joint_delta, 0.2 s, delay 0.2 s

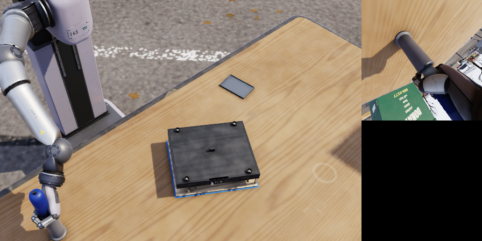R joints 109 34 28 53 -112 -46 -5, 649 -483 880, -5 -94 -32, 88 11 -46, 0, tips 33 51 88, 17 31 67, 5 29 66, -8 26 62. Torso joints 676. Base. Camera 1202 -473 1788, -48 43 -77, 66 75 1

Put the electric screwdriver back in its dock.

R501501501501502500498548t485450518i502546539m499541537r497532537 B500500500
